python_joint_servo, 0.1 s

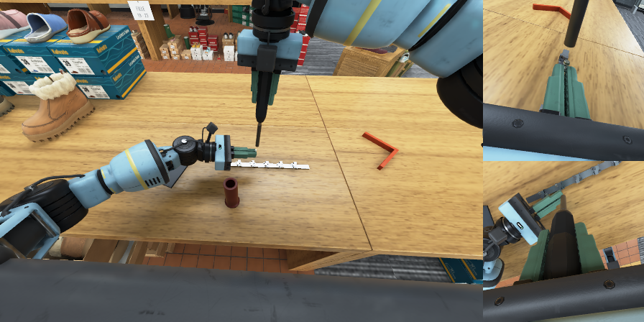R joints 134 11 -84 71 -79 102 72, 556 -29 1042, -1 1 -100, -17 -99 -1, 27. L joints 83 33 -73 87 -36 31 -88, 551 -15 845, 14 -98 -15, -99 -14 0, 2. Torso joints 366. Base. Camera 203 3 1259, 60 3 -80, 5 -100 0
right.servo_j([2.340, 0.184, -1.474, 1.246, -1.372, 1.780, 1.265])
right.gripper.move(0.027)
left.servo_j([1.450, 0.576, -1.280, 1.519, -0.635, 0.538, -1.531])
left.gripper.move(0.002)
torso.move(0.366)
base.move(0.000, 0.000, 0.000)

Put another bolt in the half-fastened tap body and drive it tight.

right.servo_j([2.341, 0.184, -1.473, 1.245, -1.371, 1.781, 1.265])
right.gripper.move(0.000)
left.servo_j([1.445, 0.569, -1.277, 1.514, -0.635, 0.536, -1.537])
left.gripper.move(0.000)
